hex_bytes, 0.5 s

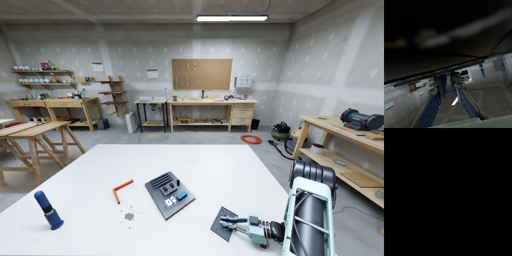R 167 698 435, -88 30 37, -39 -1 -92, 11. Base. Camera 719, 0 37 93, 100 0 0

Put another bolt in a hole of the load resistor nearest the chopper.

8047FD7FB8047FA7FBFFF800800800
